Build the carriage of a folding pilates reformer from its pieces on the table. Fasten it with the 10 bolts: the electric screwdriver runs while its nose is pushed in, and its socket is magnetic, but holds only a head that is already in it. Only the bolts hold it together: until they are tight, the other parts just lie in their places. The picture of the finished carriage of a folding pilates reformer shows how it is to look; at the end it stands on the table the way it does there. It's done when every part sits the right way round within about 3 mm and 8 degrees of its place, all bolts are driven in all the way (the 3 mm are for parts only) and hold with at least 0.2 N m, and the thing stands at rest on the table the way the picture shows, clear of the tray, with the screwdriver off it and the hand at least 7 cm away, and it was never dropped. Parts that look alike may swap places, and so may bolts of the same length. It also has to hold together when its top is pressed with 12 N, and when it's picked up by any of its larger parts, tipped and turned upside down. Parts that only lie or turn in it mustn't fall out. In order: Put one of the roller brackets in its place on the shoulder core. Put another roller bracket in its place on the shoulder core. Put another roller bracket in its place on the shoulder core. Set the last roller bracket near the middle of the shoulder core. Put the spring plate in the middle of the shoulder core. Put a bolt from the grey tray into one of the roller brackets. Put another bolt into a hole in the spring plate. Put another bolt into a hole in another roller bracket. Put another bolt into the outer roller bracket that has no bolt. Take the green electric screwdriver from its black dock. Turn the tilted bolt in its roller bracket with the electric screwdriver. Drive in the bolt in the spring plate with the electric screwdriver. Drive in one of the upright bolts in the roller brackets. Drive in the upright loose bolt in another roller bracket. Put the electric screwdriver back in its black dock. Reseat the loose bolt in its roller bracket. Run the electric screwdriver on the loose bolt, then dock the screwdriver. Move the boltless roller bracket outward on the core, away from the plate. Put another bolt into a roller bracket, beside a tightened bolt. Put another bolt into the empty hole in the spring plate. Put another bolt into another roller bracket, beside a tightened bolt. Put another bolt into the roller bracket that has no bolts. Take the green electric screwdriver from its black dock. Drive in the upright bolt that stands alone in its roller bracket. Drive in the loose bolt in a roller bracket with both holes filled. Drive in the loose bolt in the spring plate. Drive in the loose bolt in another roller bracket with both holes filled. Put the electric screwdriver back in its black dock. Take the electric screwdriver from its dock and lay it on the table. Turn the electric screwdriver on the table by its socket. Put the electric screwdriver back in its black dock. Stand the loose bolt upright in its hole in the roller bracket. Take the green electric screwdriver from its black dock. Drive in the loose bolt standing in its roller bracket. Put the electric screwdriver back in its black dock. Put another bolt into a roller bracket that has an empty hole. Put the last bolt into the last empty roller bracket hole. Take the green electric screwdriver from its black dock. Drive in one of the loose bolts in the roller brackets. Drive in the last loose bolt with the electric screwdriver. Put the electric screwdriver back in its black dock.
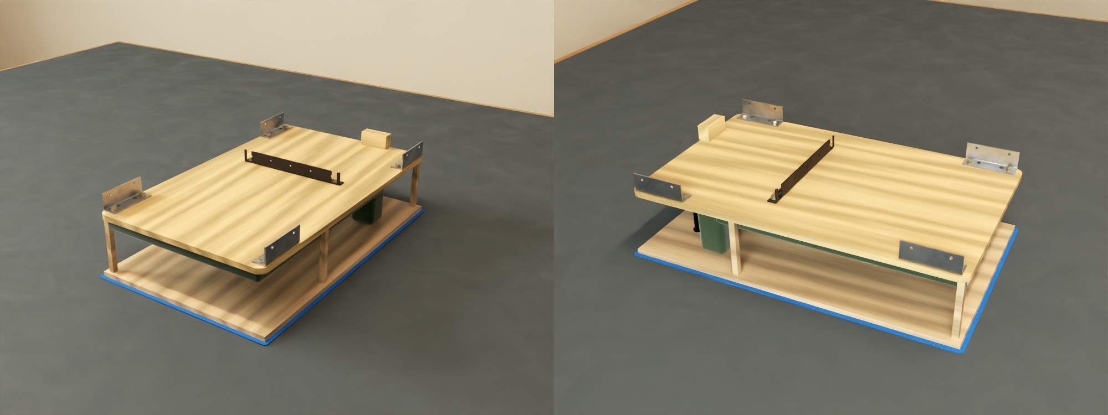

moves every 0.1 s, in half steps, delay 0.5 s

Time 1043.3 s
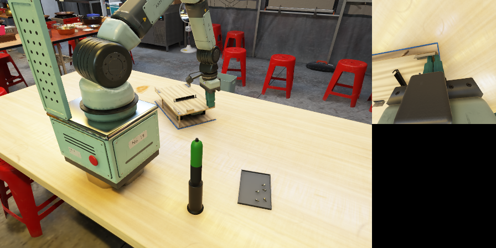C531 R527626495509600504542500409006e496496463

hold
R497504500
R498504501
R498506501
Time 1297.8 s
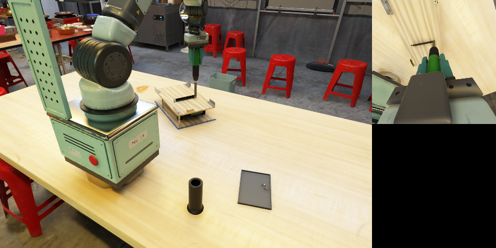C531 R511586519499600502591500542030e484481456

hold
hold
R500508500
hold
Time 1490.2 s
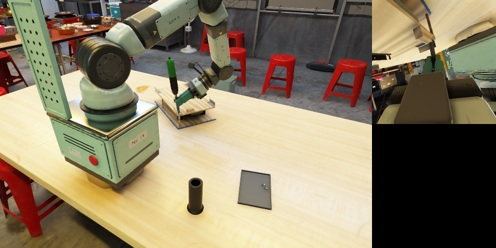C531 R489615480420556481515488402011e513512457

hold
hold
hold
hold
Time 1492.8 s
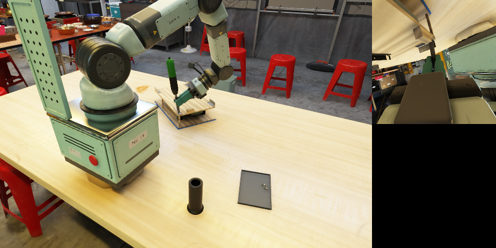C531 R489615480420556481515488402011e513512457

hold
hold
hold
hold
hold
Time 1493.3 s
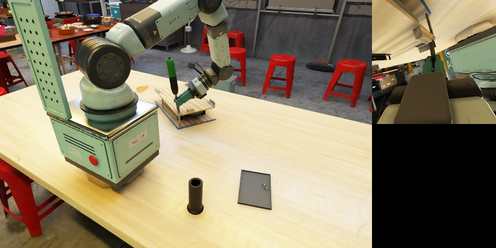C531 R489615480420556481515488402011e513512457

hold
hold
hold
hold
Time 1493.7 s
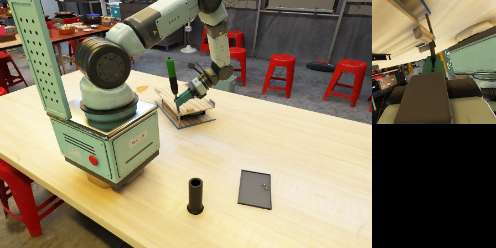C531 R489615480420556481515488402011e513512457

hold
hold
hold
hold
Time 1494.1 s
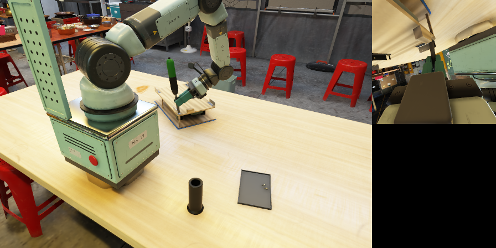C531 R489615480420556481515488402011e513512457

hold
hold
hold
hold
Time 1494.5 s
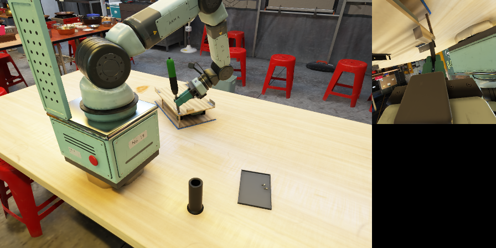C531 R489615480420556481515488402011e513512457

hold
hold
hold
hold
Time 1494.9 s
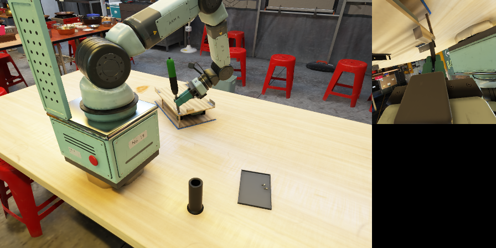C531 R489615480420556481515488402011e513512457

hold
hold
hold
hold
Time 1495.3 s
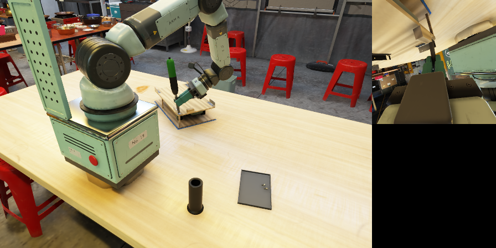C531 R489615480420556481515488402011e513512457

hold
hold
hold
hold
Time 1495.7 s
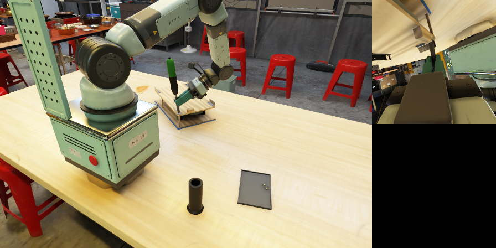C531 R489615480420556481515488402011e513512457

hold
hold
hold
hold
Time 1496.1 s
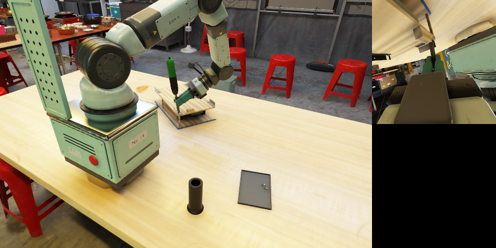C531 R490615480419556481515488402011e513512457

hold
hold
hold
hold
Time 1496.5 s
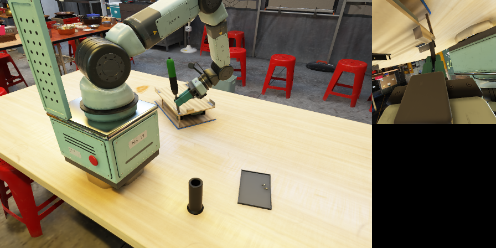C531 R489615480420556481515488402011e513512457

hold
hold
hold
hold
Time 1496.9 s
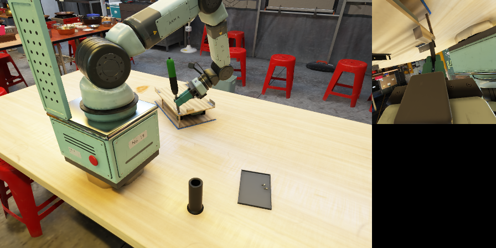C531 R489615480420556481515488402011e513512457

hold
hold
hold
hold
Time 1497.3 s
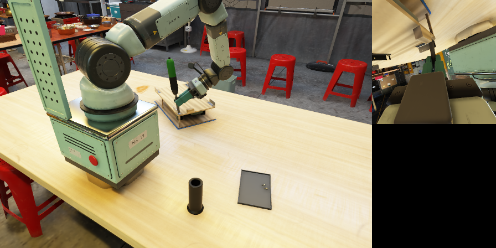C531 R489615480420556481515488402011e513512457

hold
hold
hold
hold
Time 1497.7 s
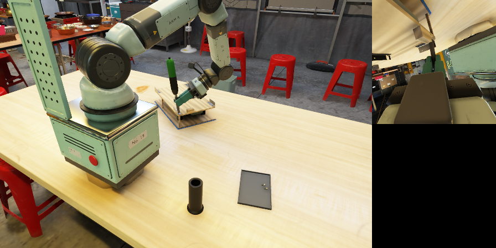C531 R489615480420556481515488402011e513512457

hold
hold
hold
hold
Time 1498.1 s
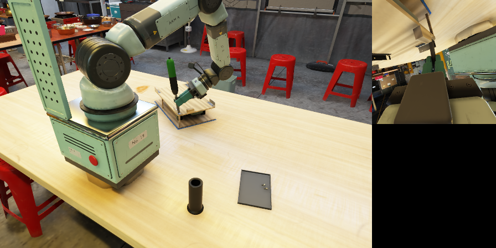C531 R489615480420556481515488402011e513512457

hold
hold
hold
hold
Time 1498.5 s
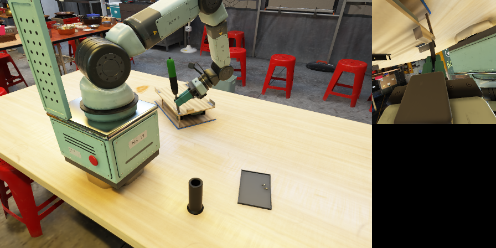C531 R489615480420556481515488402011e513512457

hold
hold
hold
hold
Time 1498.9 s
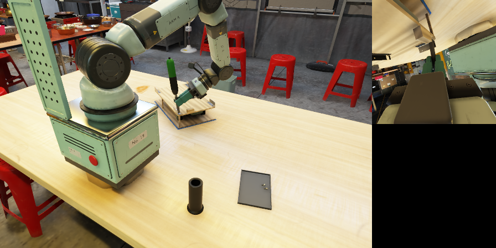C531 R489615480420556481515488402011e513512457

hold
hold
hold
hold
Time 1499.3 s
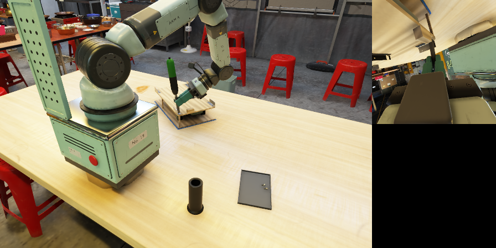C531 R489615480420556481515488402011e513512457

hold
hold
hold
hold
hold
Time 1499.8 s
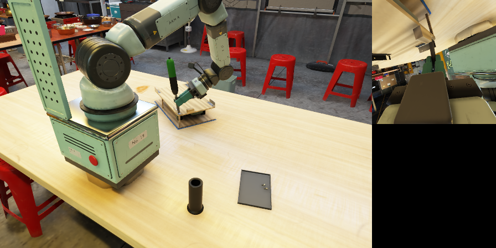C531 R489615480420556481515488402011e513511457

hold
hold
hold
hold
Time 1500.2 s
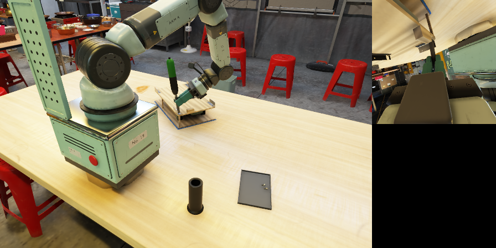C531 R489615480420556481515488402011e513512457

hold
hold
hold
hold
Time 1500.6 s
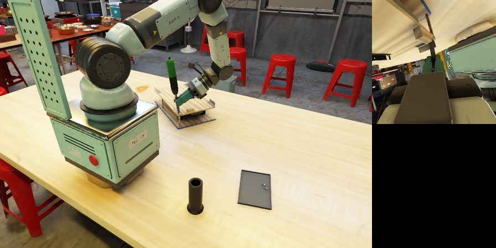C531 R489615480420556481515488402011e513512457

hold
hold
hold
hold
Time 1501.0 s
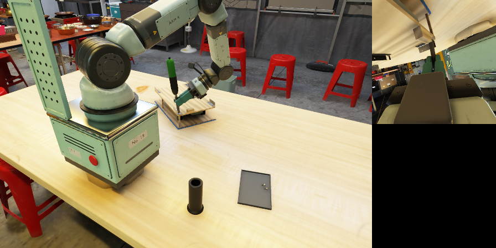C531 R489615480420556481515488402011e513512457

hold
hold
hold
hold
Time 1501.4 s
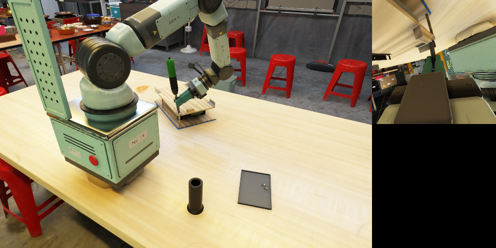C531 R489615480420556481515488402011e513512457

hold
hold
hold
hold
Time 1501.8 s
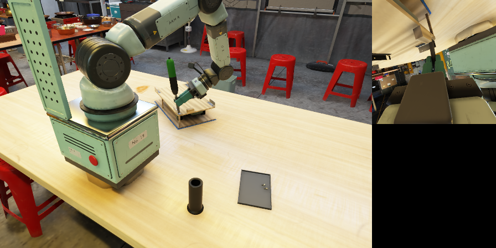C531 R489615480420556481515488402011e513512457

hold
hold
hold
hold
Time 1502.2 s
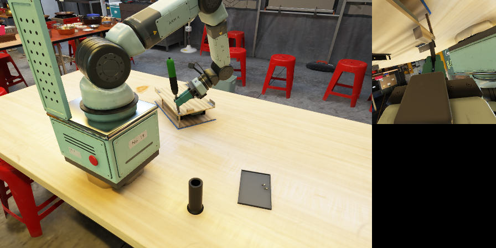C531 R489615480420556481515488402011e513512457

hold
hold
hold
hold
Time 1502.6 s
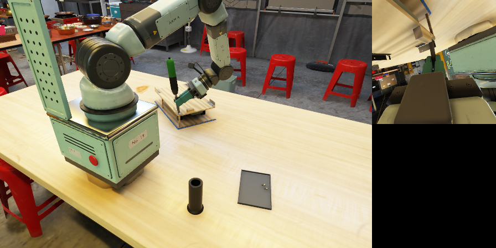C531 R489615480420556481515488402011e513512457

hold
hold
hold
hold
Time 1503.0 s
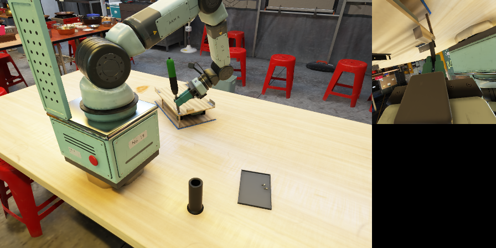C531 R490615480420556481515488402011e513512457

hold
hold
hold
hold
hold
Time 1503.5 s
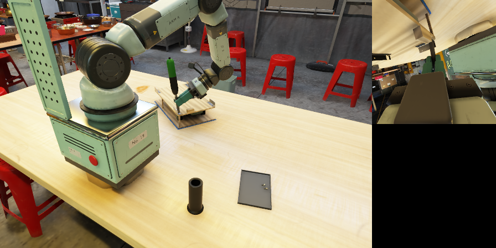C531 R489615480420556481515488402011e513512457

hold
hold
hold
hold
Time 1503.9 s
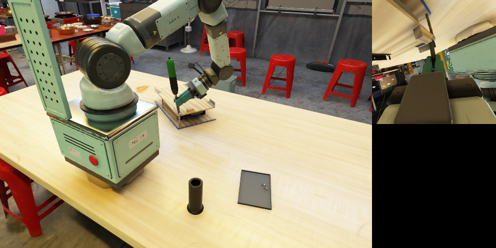C531 R489615480420556481515488402011e513512457

hold
hold
hold
hold
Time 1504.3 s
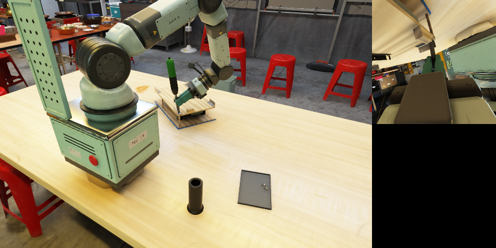C531 R489615480420556481515488402011e513512457

hold
hold
hold
hold
hold
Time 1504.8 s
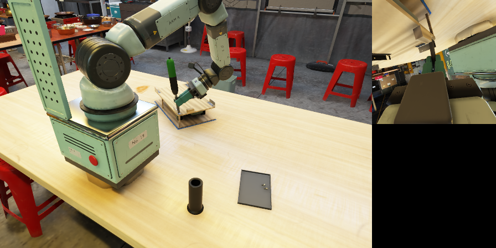C531 R489615480420556481515488402011e513512457

hold
hold
hold
hold
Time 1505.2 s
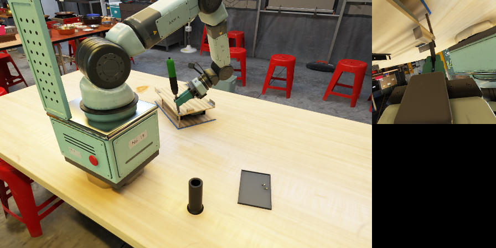C531 R489615480420556481515488402011e513512457

hold
hold
hold
hold
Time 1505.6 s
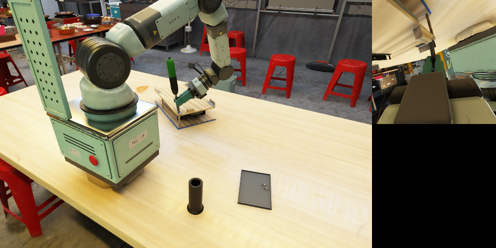C531 R489615480419556481515488402011e513512457

hold
hold
hold
hold
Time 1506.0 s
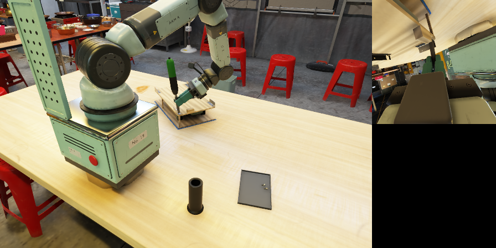C531 R489615480420556481515488402011e513512457

hold
hold
hold
hold
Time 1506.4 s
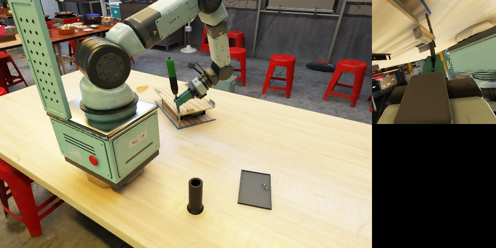C531 R489615480420556481515488402011e513512457

R500500500501500502500
R501500502500500503500
hold
R501500502500500503500
hold
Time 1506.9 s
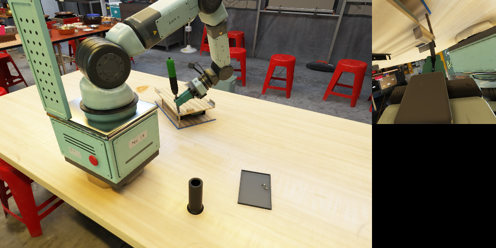C531 R489615480420556481515488402011e513512457

R502500499500500503500
hold
R500500500
R500500500500500503500
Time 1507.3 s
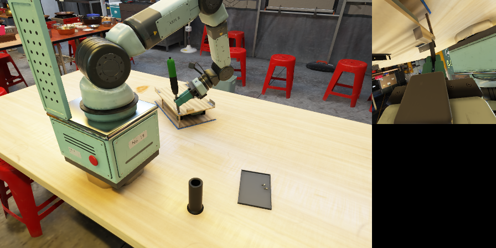C531 R490615480419555480515488402011e513513457

hold
hold
R500500500500500503500
hold
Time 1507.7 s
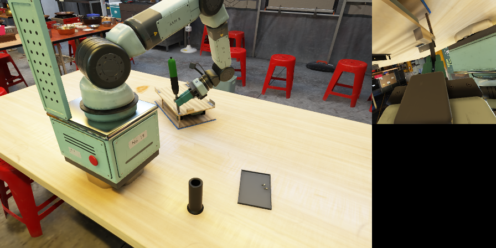C531 R490615480418554481515488402011e514513457

hold
R500500500
R500500500500500500500
hold
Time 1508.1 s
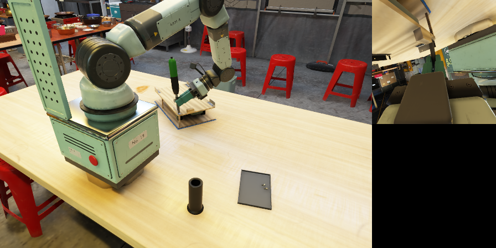C531 R490615480417553480516488402011e514514457

hold
hold
hold
hold
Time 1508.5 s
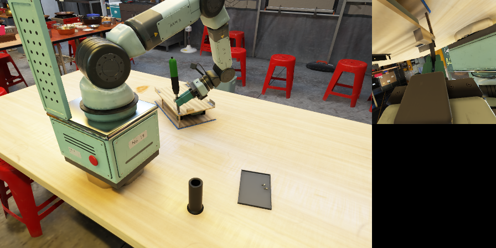C531 R490615480417552480516488402011e514514457

hold
hold
hold
Re486496517
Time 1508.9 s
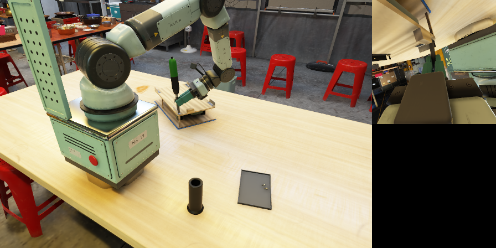C531 R490615480417552481515488402011e514514457

hold
hold
hold
hold
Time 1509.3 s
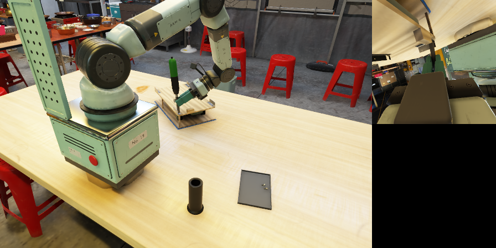C531 R490615480417552480516488402011e514514457

hold
hold
hold
hold
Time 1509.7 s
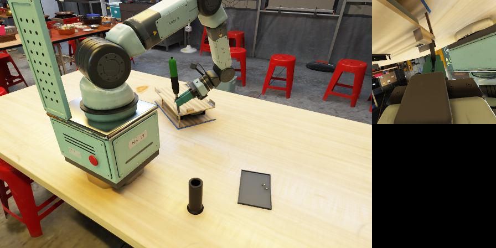C531 R490615480417552481515488402011e512514459

hold
hold
hold
hold
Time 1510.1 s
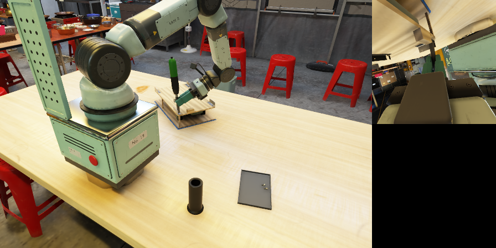C531 R490615480417552481515488402011e512514459

hold
hold
hold
hold
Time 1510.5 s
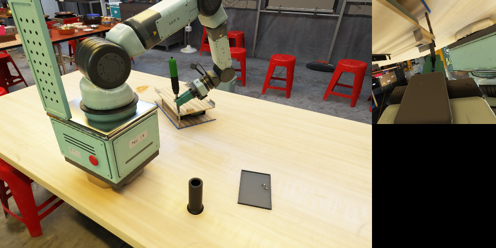C531 R490615480417552480516488402011e512514459

hold
hold
hold
hold
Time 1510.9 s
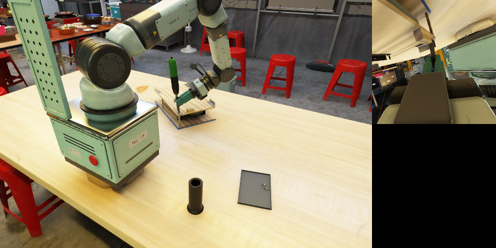C531 R490615480417552481516488402011e512514459

hold
hold
hold
hold
hold
